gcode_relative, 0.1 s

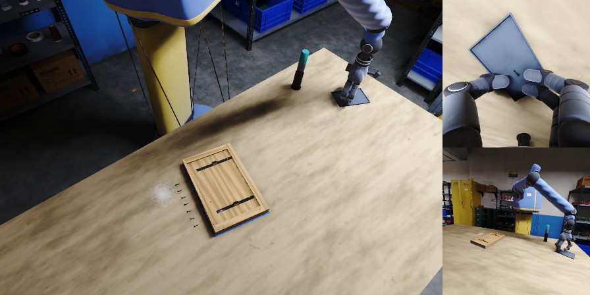R 797 100 19, -1 0 -100, -1 -100 0, 24, tips 0 -24 158, 15 22 160, -15 22 160. Base. Camera 732 -1055 954, -27 53 -80, 89 45 1

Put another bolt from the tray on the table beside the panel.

G91 G1 X0.2 Y-0.1 Z-0.4 A0.0 B0.0 C0.0 S18.5
M100 (thumb) 0.0 6.0 0.0
M100 (index) 0.0 -5.3 -0.1
M100 (middle) 0.0 -4.7 0.0
